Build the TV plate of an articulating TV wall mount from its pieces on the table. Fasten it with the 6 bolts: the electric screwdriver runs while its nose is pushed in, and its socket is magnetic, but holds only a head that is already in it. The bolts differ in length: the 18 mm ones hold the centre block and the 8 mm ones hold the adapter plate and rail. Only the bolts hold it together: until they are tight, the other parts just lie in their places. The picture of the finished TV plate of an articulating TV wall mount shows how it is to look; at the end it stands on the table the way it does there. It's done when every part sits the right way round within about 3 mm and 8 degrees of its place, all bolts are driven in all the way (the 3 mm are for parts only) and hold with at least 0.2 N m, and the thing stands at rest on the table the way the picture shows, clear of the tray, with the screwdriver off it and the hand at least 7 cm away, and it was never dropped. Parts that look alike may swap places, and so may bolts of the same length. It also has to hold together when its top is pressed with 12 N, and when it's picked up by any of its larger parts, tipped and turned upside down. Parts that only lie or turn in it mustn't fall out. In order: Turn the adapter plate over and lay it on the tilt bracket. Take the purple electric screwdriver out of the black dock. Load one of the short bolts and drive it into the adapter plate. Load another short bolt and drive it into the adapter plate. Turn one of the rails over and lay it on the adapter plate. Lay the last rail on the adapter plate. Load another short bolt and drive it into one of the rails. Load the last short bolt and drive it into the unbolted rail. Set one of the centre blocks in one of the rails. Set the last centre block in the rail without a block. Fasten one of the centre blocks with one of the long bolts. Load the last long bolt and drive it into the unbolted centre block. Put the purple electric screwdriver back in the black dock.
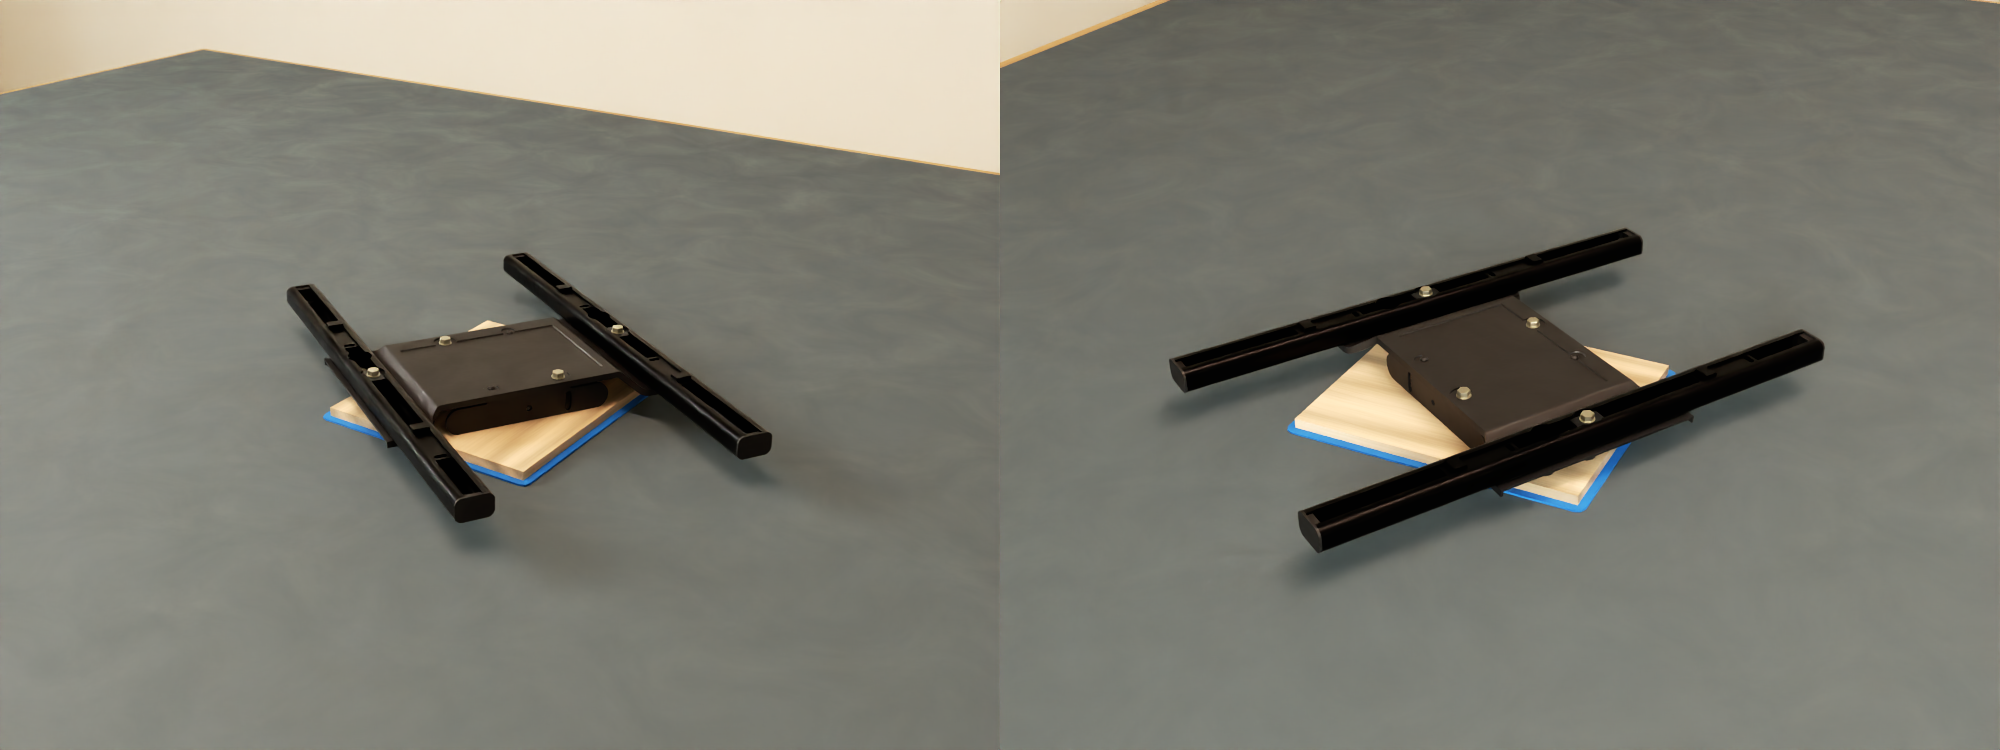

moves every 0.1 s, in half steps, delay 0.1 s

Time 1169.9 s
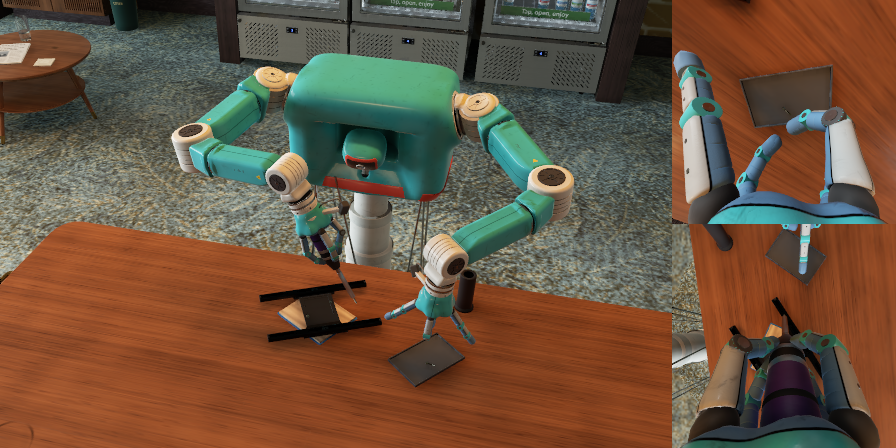C535 R503736550543589486416534456023t500484622i518500622m500521622r482500622e424699603 L556768522493600502533500594013t500513611i594500611m500487611r407500612e620701560

R498486478512510532500i464509470m499460465r536508472 L504552491r498500498
R498486478512510532500i464509470m499460465r536508472 L502540500
R496488478510512532500i464509470m499460465r536508472 L500522502
R498494478508510531500i464509470m499460465r536508472 L500504502500500500500
R500516484506508525500i464509470m499460465r535508472 L500496502
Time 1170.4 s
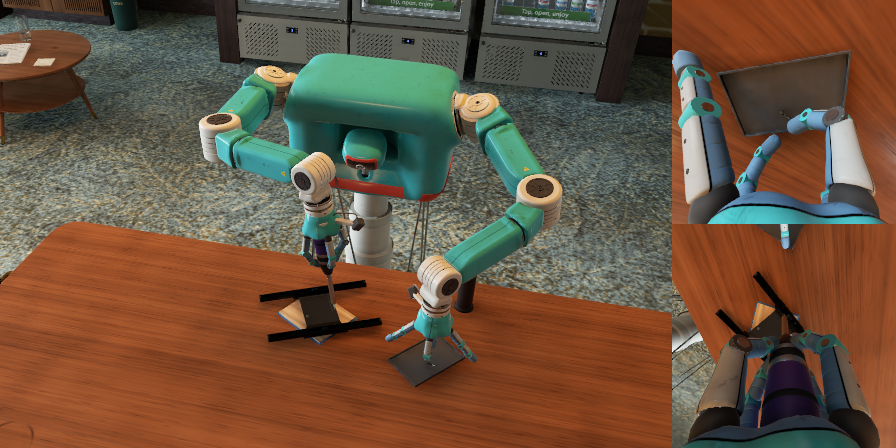C535 R501735543513599494406511468023t500484622i518500622m500521622r482500622e441688596 L558780518500600500533500594015t500514611i594500610m500486611r405500610e615707559

R499538490504506517500i464509470m499460465r535508472e539506492
R499544496i464509470m499460465r535508473
R498534500i464509470m499460465r535508473
R499516502i464509470m499460465r535508473
Ri464509470m499460465r535508473
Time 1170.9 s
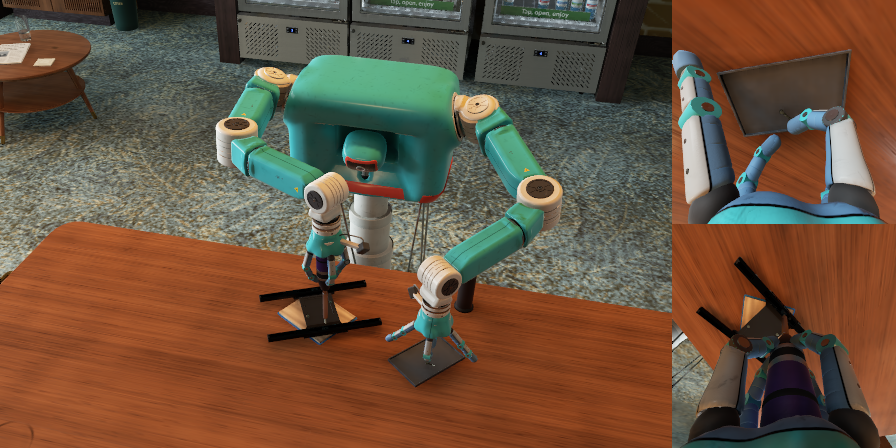C535 R500744540500600498404499473023t500484622i518500622m500521622r482500622e450690594 L558779518500600500533500594015t500514611i594500610m500486611r405500610e615707559

Ri464509470m499460465r535508473
Ri464509470m499460465r535508473
Ri464509470m499460465r535508473
Ri464509470m499460465r535508473
Ri464509470m499460465r535508473
Ri464509470m499460465r535508473
Ri464509470m499460465r535508473
Ri464509470m499460465r535508473
Ri464509470m499460465r535508473
Ri464509470m499460465r535508473
Ri464509470m499460465r535508473
Ri464509470m499460465r535508473
Ri464509470m499460465r535508473
Ri464509470m499460465r535508473
Ri464509470m499460465r535508473
Ri464509470m499460465r535508473
Ri464509470m499460465r535508473
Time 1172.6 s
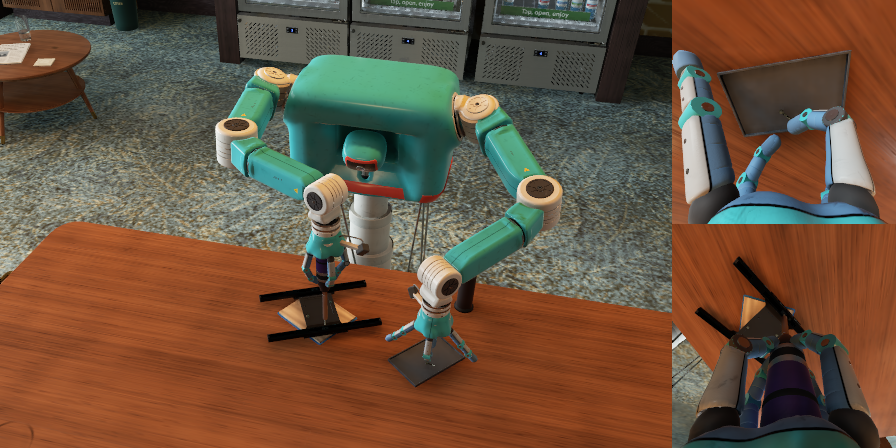C535 R500745540500600498404499473023t500484622i518500622m500521622r482500622e450690594 L558779518500600500533500594015t500514611i594500610m500486611r405500610e615707559

Ri464509470r535508473
Ri464509470r535508473
Ri464509470r535508473
Ri464509470r535508473
Ri464509470r535508473
Ri464509470r535508473
Ri464509470r535508473
Ri464509470r535508473
Ri464509470r535508473
Ri464509470r535508473
Ri464509470r535508473
Ri464509470r535508473
Ri464509470r535508473
Ri464509470r535508473
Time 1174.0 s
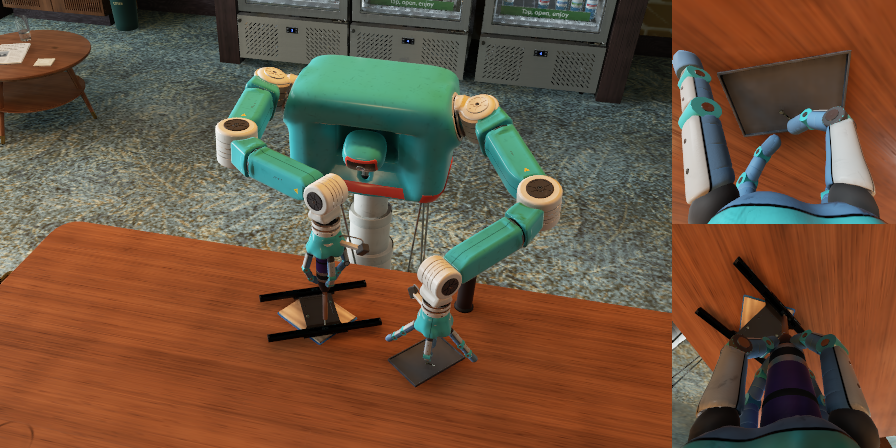C535 R500745540500600498404499472023t500484622i518500622m500521622r482500622e450690594 L558779518500600500533500594015t500514611i594500610m500486611r405500610e615707559

Ri464509470r535508473
Ri464509470r535508473
Ri464509470r535508473
Ri464509470r535508473
Ri464509470r535508473
Ri464509470r535508473
Ri464509470m499460464r535508472
Ri464509470m499460464r535508472
Ri464509470m499460464r535508472
Ri464509470m499460464r535508472
Ri464509470m499460464r535508472
Ri464509470m499460464r535508472
Ri464509470m499460464r535508472
Ri464509470m499460464r535508472
Ri464509470m499460464r535508472
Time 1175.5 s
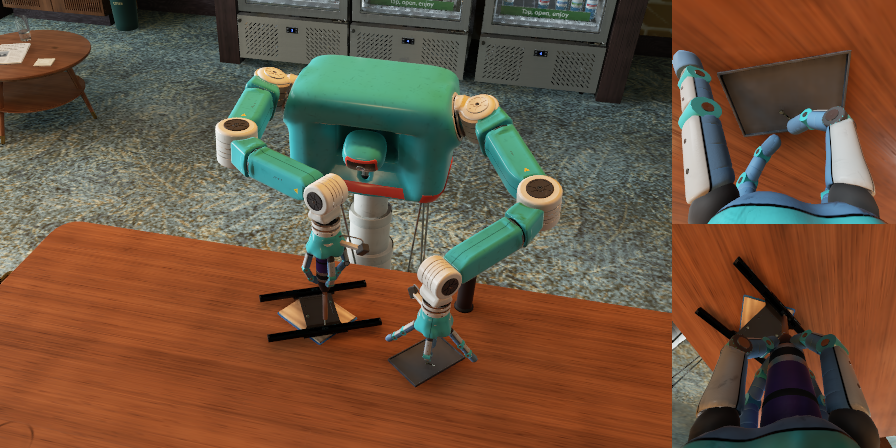C535 R500745540500600498404499472023t500484622i518500622m500521622r482500622e450690594 L558779518500600500533500594015t500514611i594500610m500486611r405500610e615707559

Ri464509470m499460464r535508472
Ri464509470m499460464r535508472
Ri464509470m499460464r535508472
Ri464509470m499460464r535508472
Ri464509470m499460464r535508472
Ri464509470m499460464r535508472
Ri464509470m499460464r535508472
Ri464509470m499460464r535508472
Ri464509470m499460464r535508472
Ri464509470m499460464r535508472
Ri464509470m499460464r535508472
Ri464509470m499460464r535508472
Ri464509470m499460464r535508472
Ri464509470m499460464r535508472
Ri464509470m499460464r535508472
Ri464509470m499460464r535508472
Ri464509470m499460464r535508472
Ri464509470m499460464r535508472
Ri464509470m499460464r535508472
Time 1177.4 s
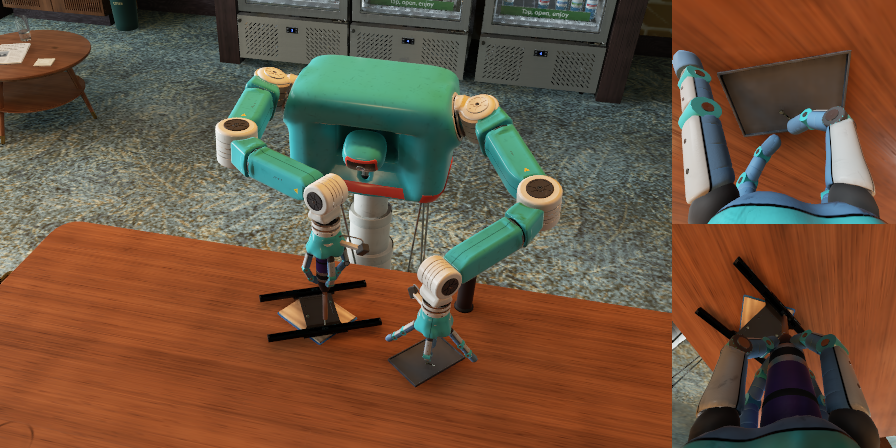C535 R500745540500600498404499473023t500484622i518500622m500521622r482500622e450690594 L558779518500600500533500594015t500514611i594500610m500486611r405500610e615707559

Ri464509470m499460464r535508472
Rt500522485i464509470m499460464r535508472
Ri464509470m499460464r535508472
Ri464509470m499460464r535508472
Ri464509470m499460464r535508472
R500498502i464509470m499460464r535508472
R501506504i464509470m499460464r535508472
R501508504i464509470m499460464r535508472
R501502504500500502500i464509470m499460464r535508472
Ri464509470m499460464r535508472
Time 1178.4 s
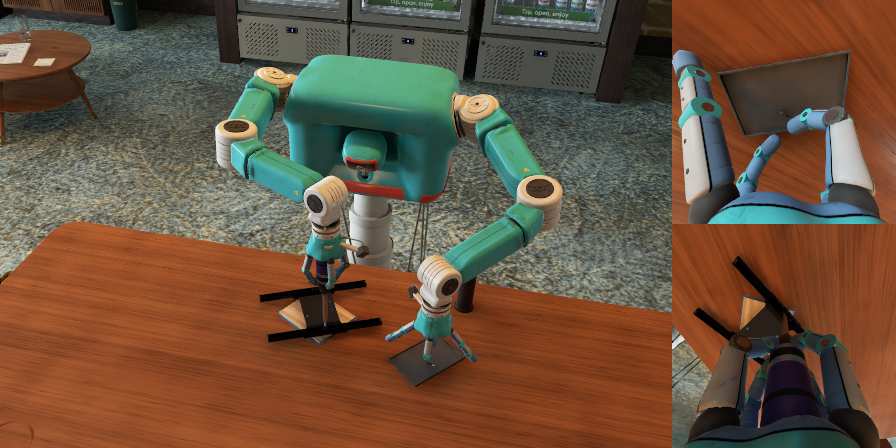C535 R500746540500600498404499473023t500484622i518500622m500521622r482500622e449691594 L558779518500600500533500594015t500514611i594500610m500486611r405500610e615707559

Ri464509470m499460464r535508472
Ri464509470m499460464r535508472
Ri464509470m499460464r535508472
Ri464509470m499460464r535508472
Ri464509470m499460464r535508472
Ri464509470m499460464r535508472
R500496502i464509470m499460464r535508472
